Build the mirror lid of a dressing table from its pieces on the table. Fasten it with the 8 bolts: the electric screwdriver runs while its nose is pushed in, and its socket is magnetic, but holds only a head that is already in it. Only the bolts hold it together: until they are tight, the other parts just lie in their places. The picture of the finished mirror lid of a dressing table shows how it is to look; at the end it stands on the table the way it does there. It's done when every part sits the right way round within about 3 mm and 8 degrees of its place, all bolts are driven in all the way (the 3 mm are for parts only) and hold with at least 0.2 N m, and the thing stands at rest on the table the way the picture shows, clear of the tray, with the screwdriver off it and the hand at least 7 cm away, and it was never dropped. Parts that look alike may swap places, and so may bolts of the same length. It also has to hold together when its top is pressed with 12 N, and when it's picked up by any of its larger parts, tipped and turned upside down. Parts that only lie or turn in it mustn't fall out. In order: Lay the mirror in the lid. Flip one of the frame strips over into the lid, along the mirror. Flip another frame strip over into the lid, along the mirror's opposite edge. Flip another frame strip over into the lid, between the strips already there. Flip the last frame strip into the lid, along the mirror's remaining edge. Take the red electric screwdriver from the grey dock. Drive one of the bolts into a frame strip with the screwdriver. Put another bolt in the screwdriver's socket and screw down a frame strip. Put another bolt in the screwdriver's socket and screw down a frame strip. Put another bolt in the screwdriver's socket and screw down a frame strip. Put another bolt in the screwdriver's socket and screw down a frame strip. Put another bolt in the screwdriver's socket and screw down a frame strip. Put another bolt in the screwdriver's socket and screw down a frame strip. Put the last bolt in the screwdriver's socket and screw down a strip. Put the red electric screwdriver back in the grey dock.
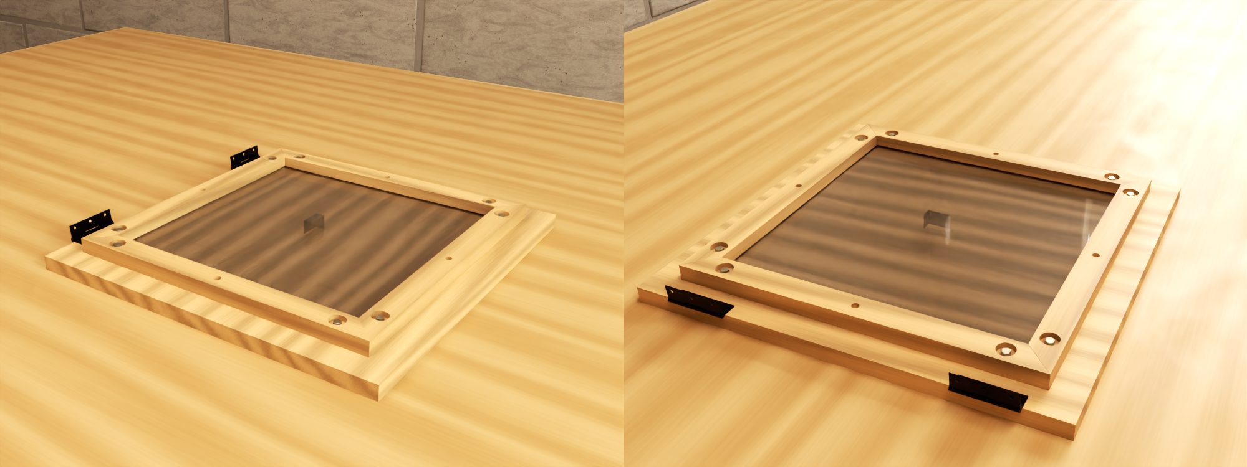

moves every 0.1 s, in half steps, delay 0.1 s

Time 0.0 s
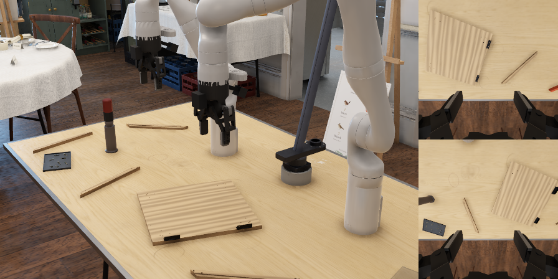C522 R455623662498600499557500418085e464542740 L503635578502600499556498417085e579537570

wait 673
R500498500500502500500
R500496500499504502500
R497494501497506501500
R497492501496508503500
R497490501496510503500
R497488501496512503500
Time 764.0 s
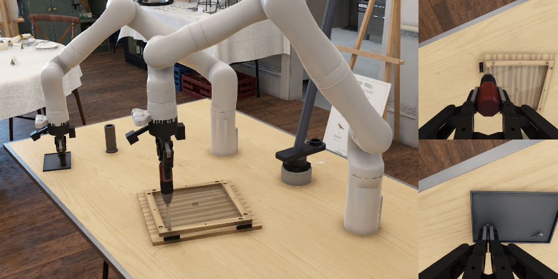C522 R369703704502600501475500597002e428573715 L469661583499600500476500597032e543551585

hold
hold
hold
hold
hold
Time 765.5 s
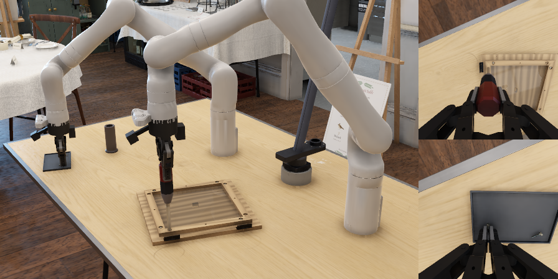C522 R369703704502600501475500597002e428573715 L469661583499600500476500597032e543551585

hold
hold
hold
hold
hold
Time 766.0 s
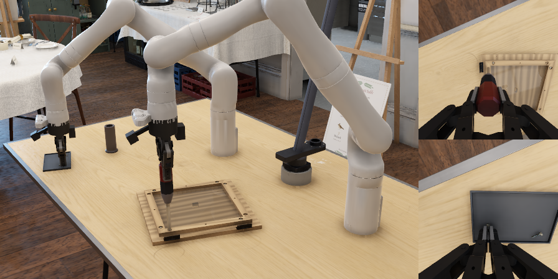C522 R369703704502600501475500597002e428573715 L469661583499600500476500597032e543551585

hold
hold
hold
hold
hold
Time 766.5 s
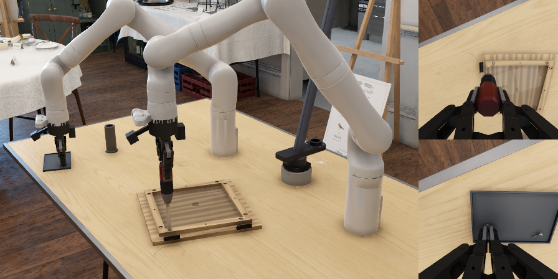C522 R369703704502600501475500597002e428573715 L469661583499600500476500597032e543551585

hold
hold
hold
hold
hold
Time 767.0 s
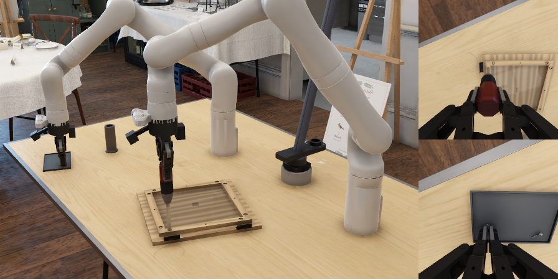C522 R369703704502600501475500597002e428573715 L469661583499600500476500597032e543551585

hold
hold
hold
hold
hold
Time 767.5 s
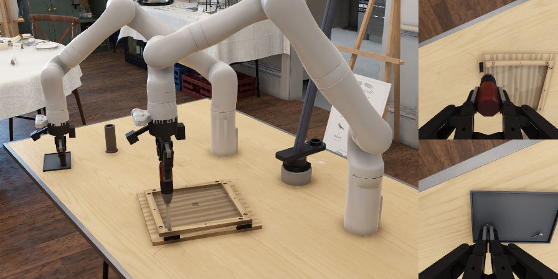C522 R369703704502600501475500597002e428573715 L469661583499600500476500597032e543551585

L500508500
hold
L500510500
hold
hold
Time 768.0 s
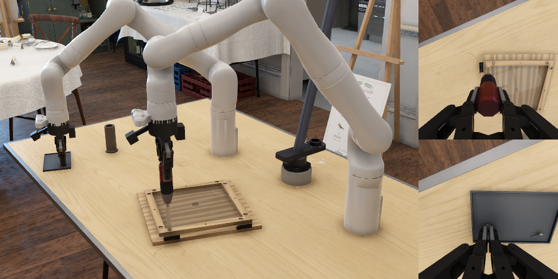C522 R369703704502600501475500597002e428573715 L469661583500600500476500597032e543551585

hold
L500510500
hold
L500510500
hold
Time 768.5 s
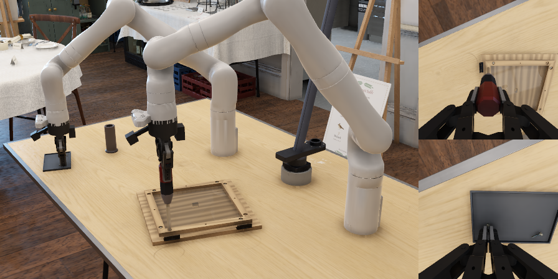C522 R369703704502600501475500597002e428573715 L469661583500600500476500597032e543551585

L502510501
hold
hold
L500510500
hold
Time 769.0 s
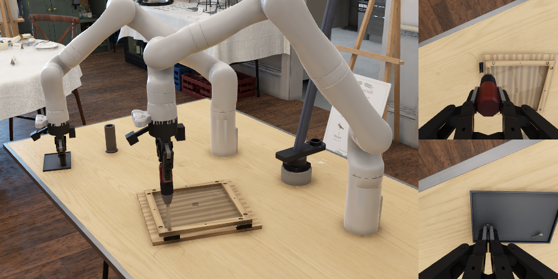C522 R369703704502600501475500597002e428573715 L469661583500600500476500597032e543551585

hold
L500510500
hold
hold
L501510498
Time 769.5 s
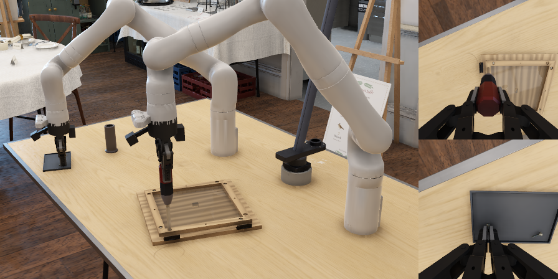C522 R369703704502600501475500597002e428573715 L469661583500600500476500597032e542551585

L501510498
hold
L500510500
L500512500
hold
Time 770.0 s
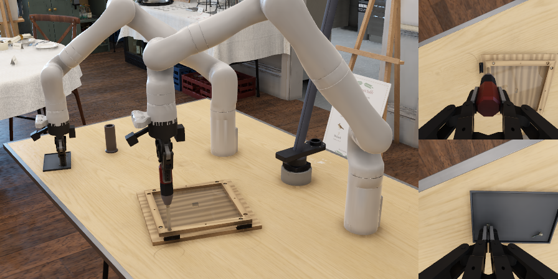C522 R369703704502600501475500597002e428573715 L469662583500600500476500597032e542551585

hold
hold
hold
hold
hold
